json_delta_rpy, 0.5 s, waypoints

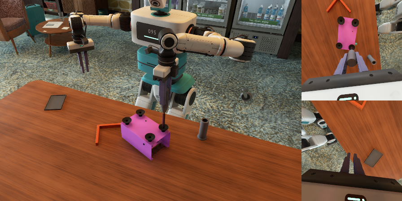R 372 -300 215, 0 0 -100, 87 -50 0, 13. L 448 260 281, 0 0 -100, -100 -9 0, 32. Base. Camera 1131 640 837, -68 -44 -59, -55 83 0

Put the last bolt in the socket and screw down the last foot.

{"right": {"position": {"x": -0.1, "y": -0.1, "z": 0.0}}, "left": {"position": {"x": -0.8, "y": 0.5, "z": -2.8}, "rotation": {"roll": -0.1, "pitch": 0.0, "yaw": 0.0}, "grip": 0.17}}
